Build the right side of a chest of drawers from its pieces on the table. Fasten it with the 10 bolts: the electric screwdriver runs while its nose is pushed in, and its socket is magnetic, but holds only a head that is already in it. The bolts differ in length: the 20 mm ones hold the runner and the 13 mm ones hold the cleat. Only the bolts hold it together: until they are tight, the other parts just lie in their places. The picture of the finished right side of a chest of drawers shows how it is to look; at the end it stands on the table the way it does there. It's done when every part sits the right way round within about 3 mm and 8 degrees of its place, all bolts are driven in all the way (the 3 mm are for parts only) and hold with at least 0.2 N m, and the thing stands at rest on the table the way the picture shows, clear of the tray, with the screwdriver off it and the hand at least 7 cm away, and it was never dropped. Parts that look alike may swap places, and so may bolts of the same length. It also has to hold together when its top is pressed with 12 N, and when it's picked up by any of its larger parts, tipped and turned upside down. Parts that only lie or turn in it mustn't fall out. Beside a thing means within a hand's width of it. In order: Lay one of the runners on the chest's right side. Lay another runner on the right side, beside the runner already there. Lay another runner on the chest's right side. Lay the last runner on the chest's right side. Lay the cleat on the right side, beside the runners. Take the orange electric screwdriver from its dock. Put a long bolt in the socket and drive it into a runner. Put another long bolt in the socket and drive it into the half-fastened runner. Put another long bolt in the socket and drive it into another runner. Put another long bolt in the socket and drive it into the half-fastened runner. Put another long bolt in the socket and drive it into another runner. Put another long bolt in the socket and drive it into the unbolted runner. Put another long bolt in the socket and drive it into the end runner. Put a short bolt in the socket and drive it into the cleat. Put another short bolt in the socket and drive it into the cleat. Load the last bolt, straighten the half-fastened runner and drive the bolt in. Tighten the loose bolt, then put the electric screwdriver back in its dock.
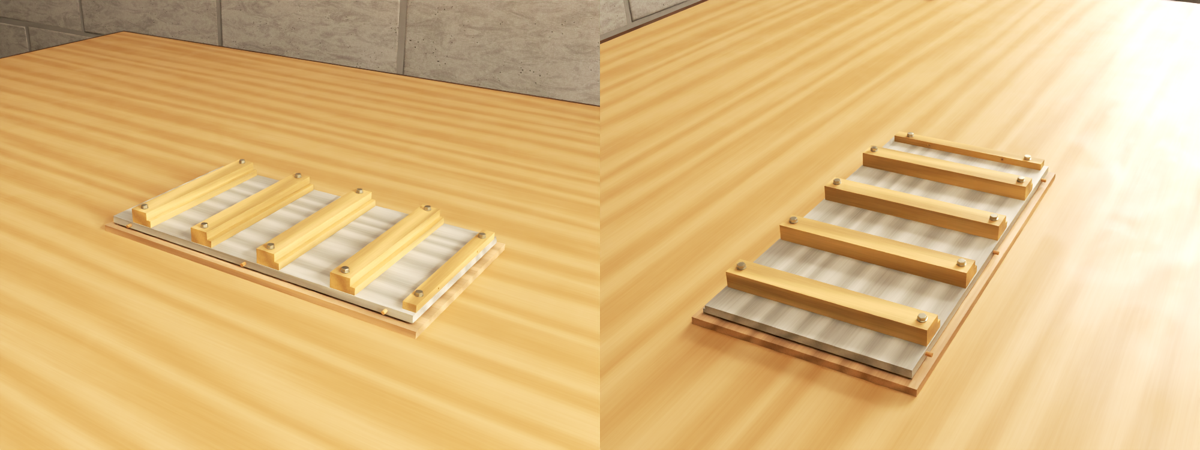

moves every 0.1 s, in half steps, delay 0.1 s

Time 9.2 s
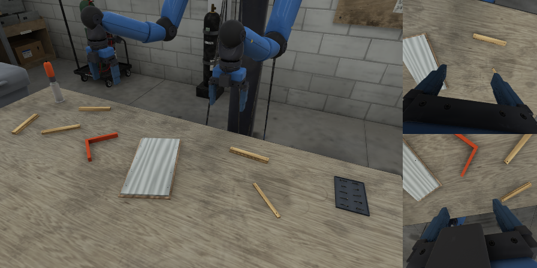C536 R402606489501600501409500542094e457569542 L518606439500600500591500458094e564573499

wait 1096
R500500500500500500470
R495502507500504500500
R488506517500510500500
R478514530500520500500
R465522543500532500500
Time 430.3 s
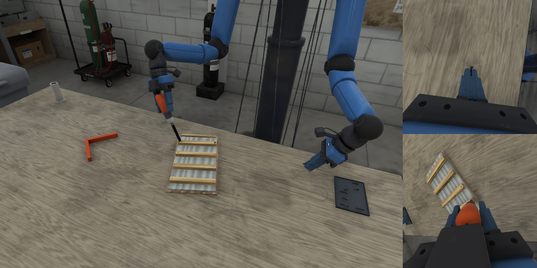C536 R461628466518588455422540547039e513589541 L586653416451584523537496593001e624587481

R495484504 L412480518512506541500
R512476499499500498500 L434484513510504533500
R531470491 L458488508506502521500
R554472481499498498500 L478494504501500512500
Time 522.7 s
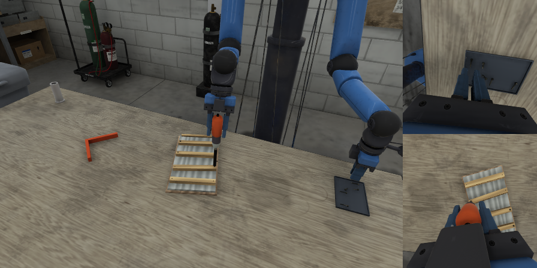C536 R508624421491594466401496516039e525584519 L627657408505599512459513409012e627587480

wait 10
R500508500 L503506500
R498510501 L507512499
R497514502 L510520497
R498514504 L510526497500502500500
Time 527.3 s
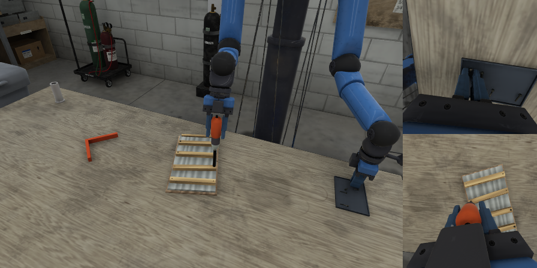C536 R508626422492594466401497516039e525585520 L629664407505599512459513410010e627586477

hold
R500512500
hold
hold
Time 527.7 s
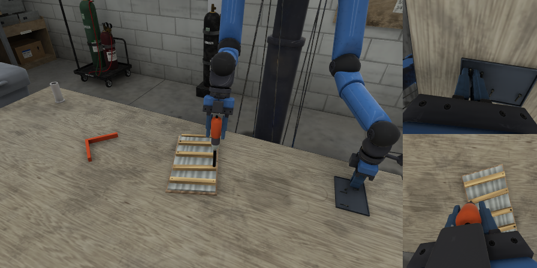C536 R508626422492594466401497516039e525585520 L629664407505599512459513410010e627586477

hold
hold
R499512498 L499500498497500502500
L497500500492500503500
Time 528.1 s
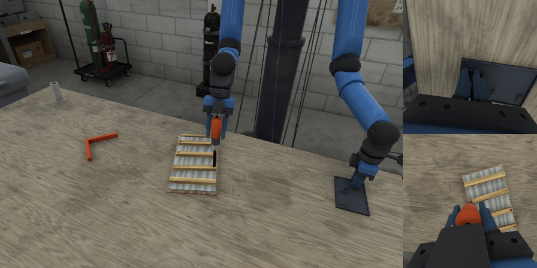C536 R508626421492594466401497516039e525585520 L629665407505599512459513410010e627586477

L494500502488500504500
R500512500 L492502503487500505500
L494504499490500503500
L498506497494500502500
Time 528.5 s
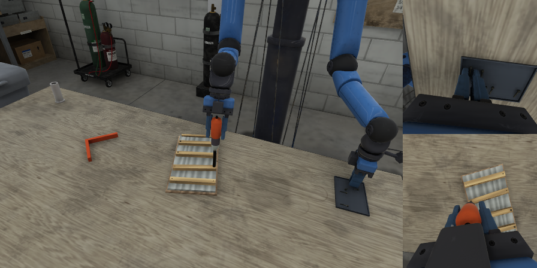C536 R508626421492594466401497516039e524584520 L628664407501600503458504409010e627588483

L499506498
R500512500 L500504500
hold
L499502498500500500490
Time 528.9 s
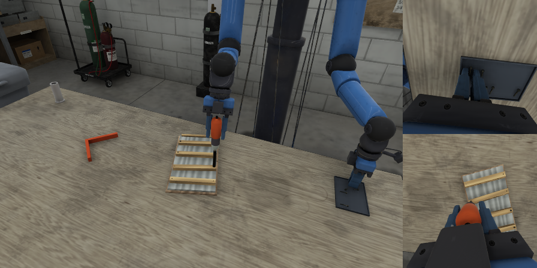C536 R508626421492594466401497515039e524585520 L628665407500600501458501409010e627588484

R500514500
hold
hold
hold
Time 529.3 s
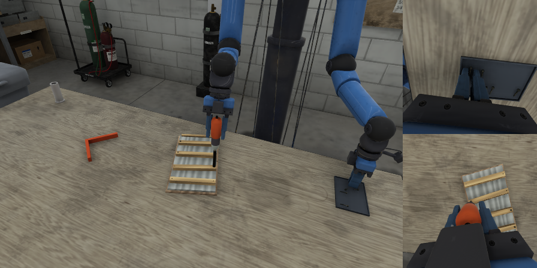C536 R508626422492594466401497516039e525585520 L628665407500600500458500409003e627588484

L500502500
hold
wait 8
R500510500
R500506500
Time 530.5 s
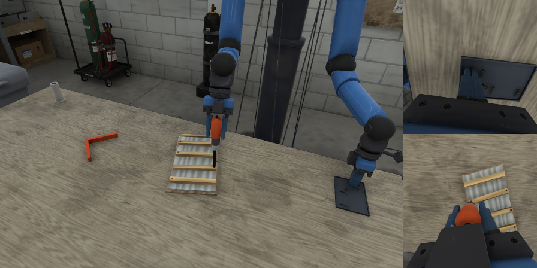C536 R508626422492594466401497516039e525585520 L628665408500600501458501409001e627588484

R500502500
R500502500
hold
R500504500
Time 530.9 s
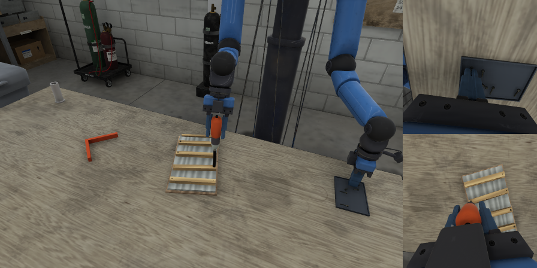C536 R508626422492594466401497516039e525585520 L628665408500600501458501409001e627588485

hold
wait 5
L500496497
R497504500499500496500 L499488498500498500500
R490504503495500491500 L497478500500496500500
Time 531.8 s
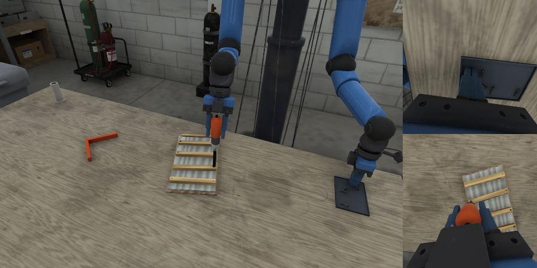C536 R508625422492594466401497516039e524585520 L628665407500600501458501409001e627588485

R485504507493500485500 L493472501501490502500
R477504510490500480500 L482472504505476506500
R471506512487500474500 L471478505507464509500
R467510513486502473500 L461484505511450511500
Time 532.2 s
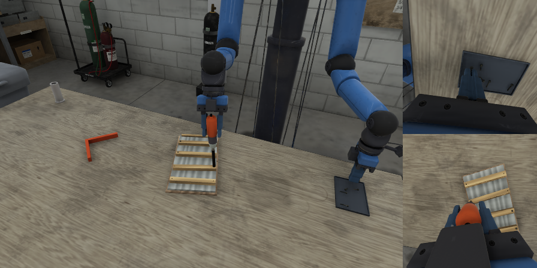C536 R504625423502592462402508515039e522585522 L626660408498600502468501405001e627588485

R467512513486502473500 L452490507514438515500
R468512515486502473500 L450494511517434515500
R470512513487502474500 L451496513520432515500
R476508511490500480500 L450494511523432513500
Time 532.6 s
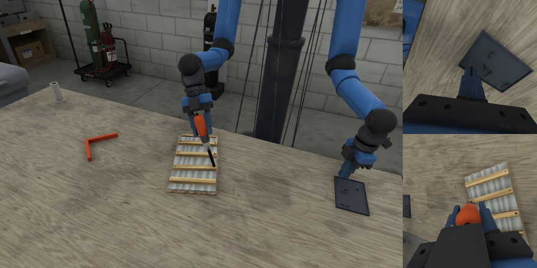C536 R497627426521585452406531514039e518586527 L616657410486599508511510401001e627588484

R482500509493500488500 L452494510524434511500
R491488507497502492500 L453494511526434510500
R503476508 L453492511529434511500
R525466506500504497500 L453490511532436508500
